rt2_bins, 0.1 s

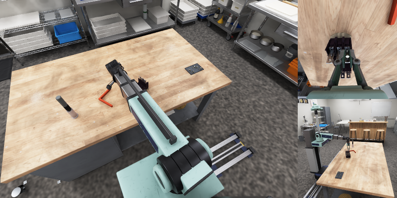R 684 4 119, 8 -20 -98, 94 35 0, 10. Base. Camera 20 138 899, 52 -25 -82, -44 -90 0

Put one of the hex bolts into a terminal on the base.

0 129 127 126 127 126 128 255 128 128 128
